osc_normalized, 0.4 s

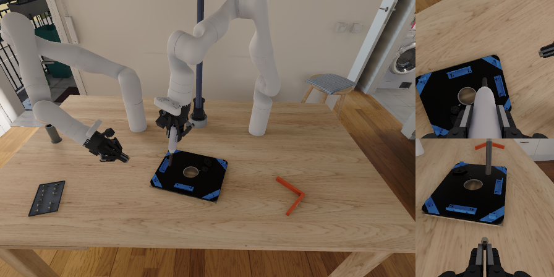R 411 -294 116, 7 78 -63, 100 -8 0, 3. L 438 -74 269, -2 -17 -99, -50 -85 15, 30. Camera 1072 28 783, -77 2 -64, 0 100 4

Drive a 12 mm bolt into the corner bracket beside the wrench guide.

[0.000, 0.000, 0.000, 0.000, 0.000, 0.000, 1.00, -0.082, -0.509, 0.129, -0.336, 0.025, 0.009, 0.99]
